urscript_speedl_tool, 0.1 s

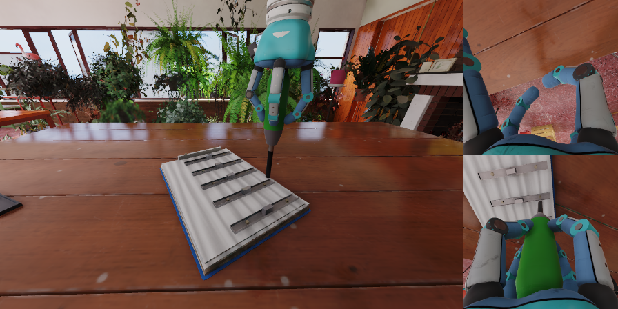R 77 54 272, 0 100 1, 93 1 -37, 25, tips 0 -20 122, 20 0 122, 0 19 122, -20 0 122. L -479 30 52, 0 100 0, 91 0 40, 11, tips 0 12 111, 96 0 109, 0 -12 111, -92 0 112. Base. Head -24 25. Camera 220, 0 42 91, 100 0 0

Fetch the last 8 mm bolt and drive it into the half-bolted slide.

speedl(in_tool([0.000, 0.000, 0.000, 0.00, 0.00, 0.00]), a=5) # right
rq_move(233) # right
set_thumb([0.000, 0.011, 0.000]) # right
set_index([0.000, 0.000, 0.000]) # right
set_middle([0.000, 0.000, 0.000]) # right
set_ring([0.000, 0.000, 0.010]) # right
speedl(in_tool([0.000, 0.000, 0.000, 0.00, 0.00, 0.00]), a=5) # left
rq_move(233) # left
set_thumb([0.000, 0.000, 0.000]) # left
set_index([0.000, 0.000, 0.000]) # left
set_middle([0.000, 0.000, 0.000]) # left
set_ring([0.000, 0.000, 0.000]) # left
set_base([0.000, 0.000, 0.00])
set_head([0.00, 0.00])
